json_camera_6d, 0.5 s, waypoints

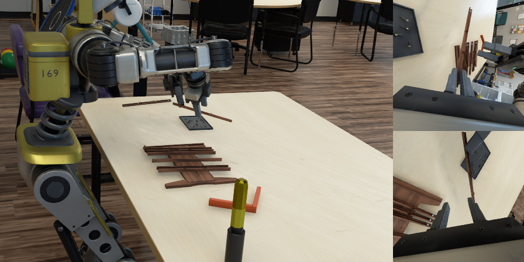R 16 -79 1929, 13 68 73, 38 -71 59, 44. L -57 -104 2037, 23 80 -55, -3 -56 -83, 9. Base. Camera 1481, 7 -94 -34
{"right": {"position": [0.016, -0.079, 1.929], "rotation": [-0.916, -0.197, 0.349, 0.379, -0.711, 0.593], "gripper": 0.044}, "left": {"position": [-0.057, -0.104, 2.037], "rotation": [0.972, -0.211, 0.102, -0.034, -0.557, -0.830], "gripper": 0.009}, "base": [0.000, 0.000, 0.000]}

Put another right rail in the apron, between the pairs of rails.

{"right": {"position": [0.016, -0.079, 1.929], "rotation": [-0.916, -0.197, 0.349, 0.378, -0.711, 0.593], "gripper": 0.044}, "left": {"position": [-0.067, -0.087, 2.007], "rotation": [0.972, -0.231, 0.031, -0.134, -0.665, -0.735], "gripper": 0.000}, "base": [0.000, 0.000, 0.000]}
